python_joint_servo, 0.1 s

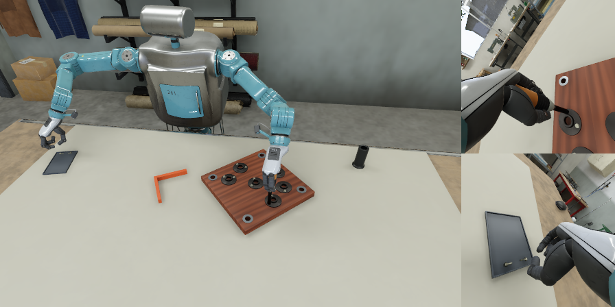R joints 57 87 -52 115 48 -66 72, 508 -483 803, 1 1 -100, 83 -56 0, 4, tips 18 33 106, 18 61 108, 6 43 74. L joints 80 45 -28 59 54 -76 -17, 692 477 886, 3 11 -99, -98 18 -2, 19, tips 15 -23 125, 23 -60 126, 6 -53 126. Torso joints 162. Base. Camera 1351 481 1550, -76 -16 -63, -18 98 -3
right.servo_j([0.989, 1.515, -0.900, 2.004, 0.839, -1.158, 1.260])
right.gripper.move(0.004)
right.move_thumb(0.018, 0.033, 0.106)
right.move_index(0.018, 0.061, 0.108)
right.move_middle(0.006, 0.043, 0.074)
left.servo_j([1.393, 0.793, -0.493, 1.035, 0.941, -1.320, -0.291])
left.gripper.move(0.019)
left.move_thumb(0.015, -0.023, 0.125)
left.move_index(0.023, -0.060, 0.126)
left.move_middle(0.006, -0.053, 0.126)
torso.move(0.162)
base.move(0.000, 0.000, 0.000)

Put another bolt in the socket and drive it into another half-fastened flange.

right.servo_j([0.977, 1.486, -0.909, 1.991, 0.807, -1.168, 1.278])
right.gripper.move(0.005)
right.move_index(0.018, 0.061, 0.107)
left.servo_j([1.383, 0.791, -0.493, 1.030, 0.942, -1.311, -0.293])
left.gripper.move(0.020)
left.move_thumb(0.014, -0.022, 0.124)
left.move_index(0.024, -0.061, 0.126)
left.move_middle(0.006, -0.055, 0.126)
